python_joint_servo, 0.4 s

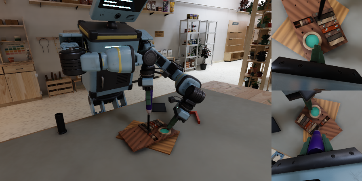R joints 104 16 -88 93 -97 89 26, 474 -19 190, 1 2 -100, 78 -63 -1, 34. L joints 78 12 -62 50 86 -89 -101, 533 72 44, -34 -41 -85, -76 64 -1, 0. Torso joints 456. Base. Camera 1022 -445 472, -80 51 -31, 55 83 -3
right.servo_j([1.817, 0.281, -1.537, 1.625, -1.686, 1.552, 0.449])
right.gripper.move(0.034)
left.servo_j([1.370, 0.218, -1.091, 0.874, 1.505, -1.546, -1.755])
left.gripper.move(0.000)
torso.move(0.456)
base.move(0.000, 0.000, 0.000)

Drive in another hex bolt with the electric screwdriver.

right.servo_j([1.828, 0.281, -1.551, 1.623, -1.677, 1.541, 0.450])
right.gripper.move(0.020)
left.servo_j([1.363, 0.210, -1.099, 0.854, 1.496, -1.541, -1.762])
